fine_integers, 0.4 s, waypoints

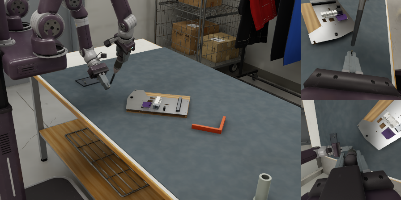R 434 -113 257, 19 49 -85, 19 -87 -46, 36. L 410 -1 64, 9 -74 -66, -99 -12 0, 2. Base. Camera -430 -1482 845, 54 71 -45, 80 -59 2
43375,-11262,25717,-26145,-1908,-3207,3559,41016,-143,6412,18421,-16242,8273,173,0,0,0

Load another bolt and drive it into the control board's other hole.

43130,-10584,24717,-26156,-1926,-3256,2673,40923,-191,6393,18416,-16239,8272,0,2,25,0
